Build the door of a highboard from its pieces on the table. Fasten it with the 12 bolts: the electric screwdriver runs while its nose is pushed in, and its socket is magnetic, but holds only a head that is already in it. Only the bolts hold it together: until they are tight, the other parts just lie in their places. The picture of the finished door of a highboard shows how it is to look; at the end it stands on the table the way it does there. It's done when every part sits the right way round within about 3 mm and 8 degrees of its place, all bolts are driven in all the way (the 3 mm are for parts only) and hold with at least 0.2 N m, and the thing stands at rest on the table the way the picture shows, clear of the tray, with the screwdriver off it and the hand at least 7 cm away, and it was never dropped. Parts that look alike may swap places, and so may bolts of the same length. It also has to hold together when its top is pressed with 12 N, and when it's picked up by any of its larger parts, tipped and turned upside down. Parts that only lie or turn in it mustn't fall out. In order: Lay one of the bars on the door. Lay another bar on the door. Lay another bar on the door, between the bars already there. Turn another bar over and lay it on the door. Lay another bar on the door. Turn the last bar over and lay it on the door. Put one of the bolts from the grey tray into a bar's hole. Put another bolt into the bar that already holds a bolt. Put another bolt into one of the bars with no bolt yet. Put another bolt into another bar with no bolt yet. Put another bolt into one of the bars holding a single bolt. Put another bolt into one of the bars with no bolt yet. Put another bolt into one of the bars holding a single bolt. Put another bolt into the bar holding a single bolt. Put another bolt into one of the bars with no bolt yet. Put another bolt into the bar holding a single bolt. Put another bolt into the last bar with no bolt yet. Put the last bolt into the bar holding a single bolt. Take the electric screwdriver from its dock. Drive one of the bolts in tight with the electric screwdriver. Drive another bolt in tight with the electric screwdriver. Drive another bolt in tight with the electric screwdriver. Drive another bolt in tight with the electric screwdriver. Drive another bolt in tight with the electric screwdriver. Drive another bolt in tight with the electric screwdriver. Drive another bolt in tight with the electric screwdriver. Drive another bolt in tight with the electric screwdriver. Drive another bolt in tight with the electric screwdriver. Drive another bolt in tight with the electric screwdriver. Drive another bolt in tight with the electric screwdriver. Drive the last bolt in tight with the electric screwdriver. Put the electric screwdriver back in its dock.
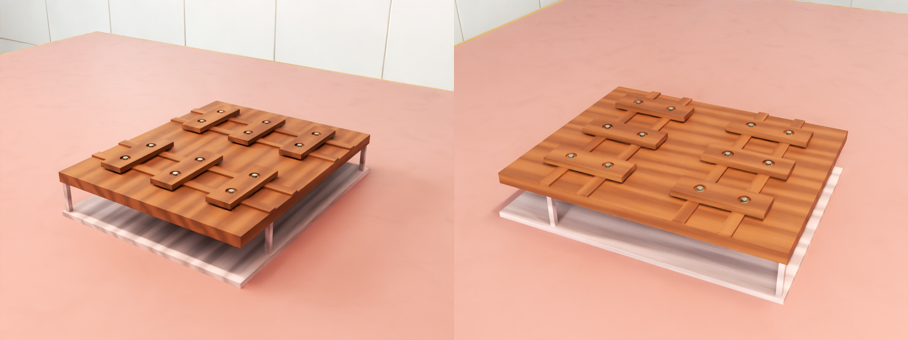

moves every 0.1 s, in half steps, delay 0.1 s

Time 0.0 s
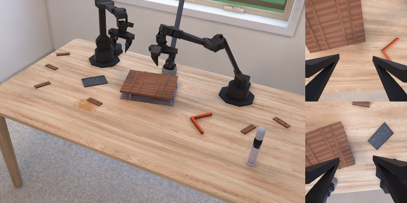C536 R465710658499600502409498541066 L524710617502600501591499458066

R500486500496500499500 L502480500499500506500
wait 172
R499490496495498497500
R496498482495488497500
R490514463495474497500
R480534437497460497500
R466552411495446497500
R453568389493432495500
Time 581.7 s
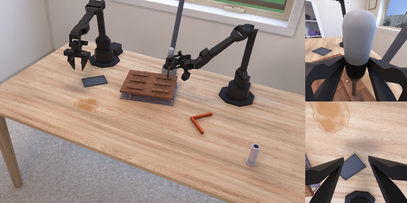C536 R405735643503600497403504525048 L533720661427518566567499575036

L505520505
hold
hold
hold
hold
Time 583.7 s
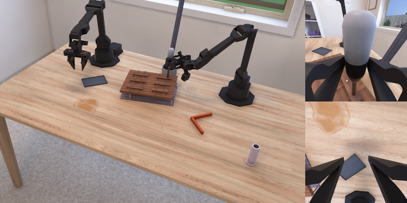C536 R405735643503600497403504525048 L532720661427518565566499575036

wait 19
L505512505497502497500
L500482502499502504500
L498450500499500513500
L495438497499500515500
L493438497
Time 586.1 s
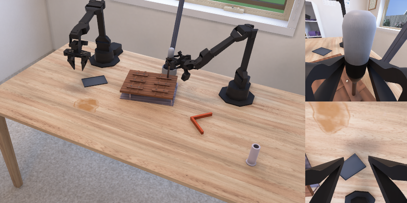C536 R405735643503600497403504525048 L533719661427518566567499575036

L492428500
L489418505501500514500
L474424510500500510500
L459438519501502504500
L444446527500502502500
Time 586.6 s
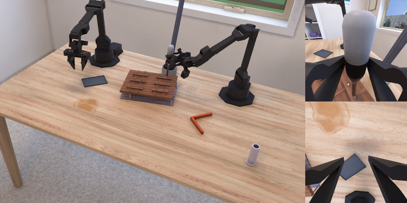C536 R405735643503600497403504525048 L531714661426517565566500575036

L435458529500502500500
L440466525
L451472521498502502500
L470484515500502502500
L488494509
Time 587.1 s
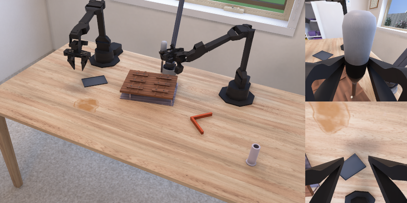C536 R405735643503600497403504525048 L522711665427520566567498574036

L495494507503500503500
L499488504
hold
hold
hold
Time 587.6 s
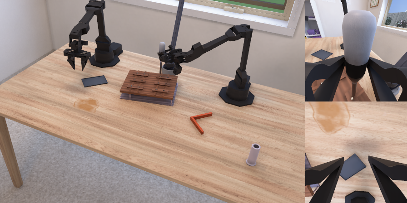C536 R405735643503600497403504525048 L520714666428522566567497574036

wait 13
L498480502
L501486496
L503490487
L502494483
L498494482
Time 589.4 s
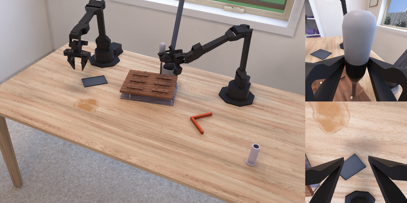C536 R405735643503600497403504525048 L521715666429522567568497573036

L497494484
L496492493
L496490501
L495486505
L498482498
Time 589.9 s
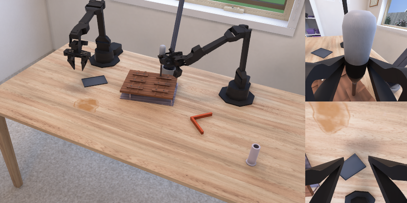C536 R405735643503600497403504525048 L521717664428522566568497574036

L500480492
hold
L501480494
L498482502
L497482513
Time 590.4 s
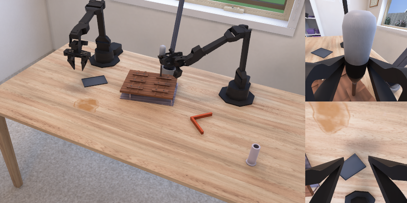C536 R405735643503600497403504525048 L521717664428521566568497574036

hold
L498482511
L500482500
L502480491
hold
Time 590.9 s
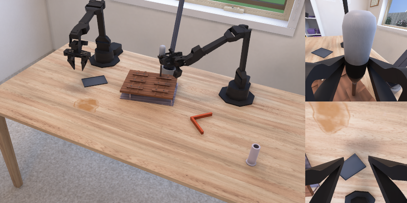C536 R405735643503600497403504525048 L520718664428522566567497574036

hold
L498482502
L496482511
L496484511
L498484509
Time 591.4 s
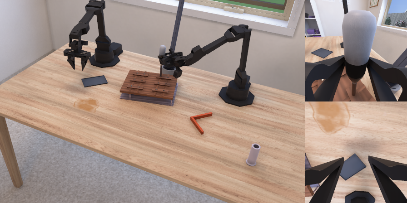C536 R405735643503600497403504525048 L520718664428521566567497574036

L498486502
L500486500
hold
hold
L498486500
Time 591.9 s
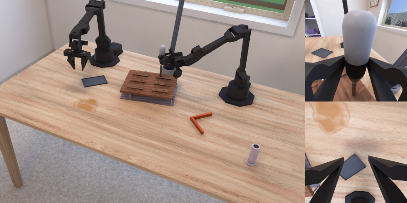C536 R405735643503600497403504525048 L520718664428521566567498574036

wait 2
L500488500
L502492500
L504498499
L504504501
L506508501
L506514501
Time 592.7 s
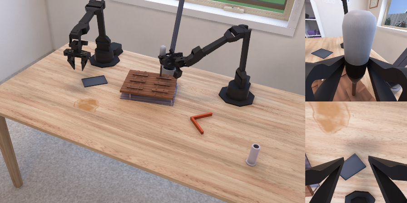C536 R405735643503600497403504525048 L521718664428520566567498574036

L506516501
L504516501
L505516503
hold
L503516505
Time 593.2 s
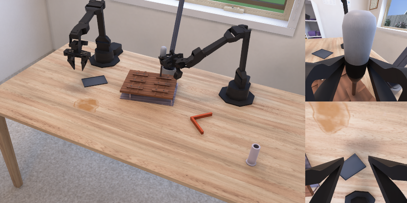C536 R405735643503600497403504525048 L521719663427518566567498574036

L503516505
hold
hold
L503516505
L505516505
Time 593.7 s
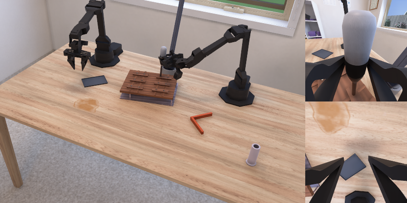C536 R405735643503600497403504525048 L521719663427518566567498574036

hold
L505518505
L504518507
hold
hold
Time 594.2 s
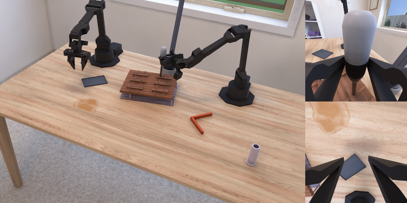C536 R405735643503600497403504525048 L522719663427518566567499575036

hold
L504518507
hold
L506518507
hold
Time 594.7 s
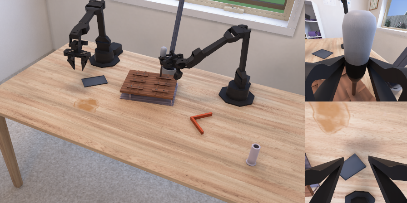C536 R405735643503600497403504525048 L522719663427518566567498575036

L506518507
L504518507
L503518505
hold
L503520505
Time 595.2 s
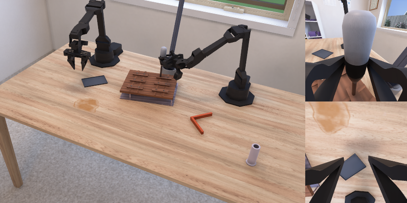C536 R405735643503600497403504525048 L522720663427517566567499575036

hold
hold
hold
hold
hold
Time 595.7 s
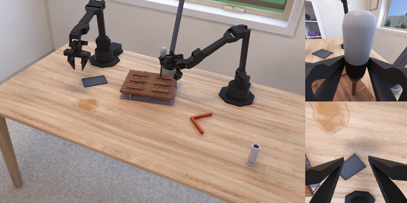C536 R405735643503600497403504525048 L522720663427517566567498575036

hold
hold
hold
hold
hold
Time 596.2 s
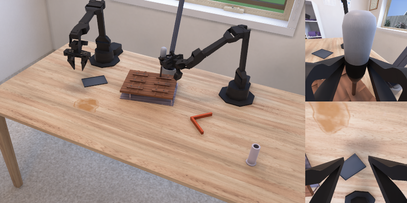C536 R405735643503600497403504525048 L521720663427517566567498575036

hold
hold
hold
hold
L505520505
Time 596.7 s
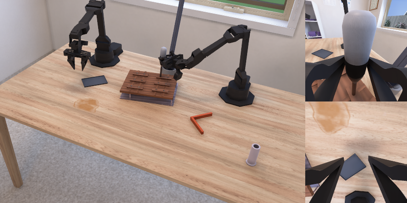C536 R405735643503600497403504525048 L521720663427517566567498575036

hold
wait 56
L501492504498502502500
L494456499499500513500
L494438499499500515500
L494432499499500515500
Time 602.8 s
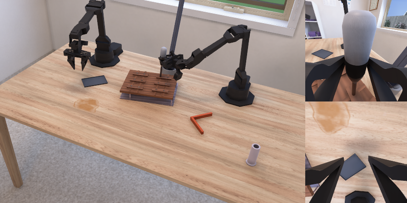C536 R405735643503600497403504525048 L522720663427517566567498575036

L495428503499500515500
L495416505
L483416508501500514500
L468426511502500510500
L445440520501502506500
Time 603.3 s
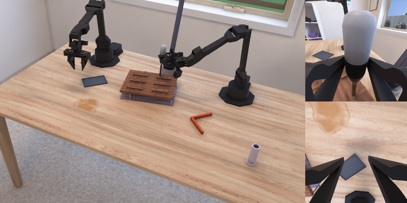C536 R405735643503600497403504525048 L521716663427517566567499574036

L424448525501502504500
L408454528500502502500
L402454528
L406454527499502504500
L415456525499502504500
